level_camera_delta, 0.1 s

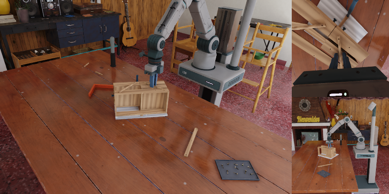R 62 515 983, 0 100 0, 58 0 82, 14. Base. Camera 679, 2 52 85, 100 -4 0

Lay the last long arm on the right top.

R499495500500500500507 B500500500
